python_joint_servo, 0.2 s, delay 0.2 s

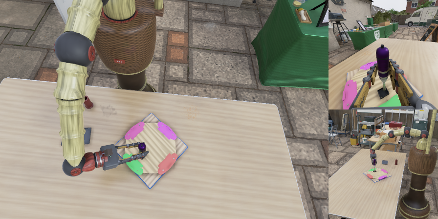R joints 4 82 14 43 56 91 34, 674 185 162, -37 86 -36, 91 40 1, 34. Torso joints 412. Base. Camera 858 241 959, -45 4 -89, -7 99 8
arm.servo_j([0.071, 1.426, 0.247, 0.754, 0.973, 1.583, 0.602])
arm.gripper.move(0.034)
torso.move(0.412)
base.move(0.000, 0.000, 0.000)

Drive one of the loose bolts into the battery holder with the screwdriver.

arm.servo_j([0.071, 1.435, 0.241, 0.745, 0.974, 1.587, 0.607])
arm.gripper.move(0.020)
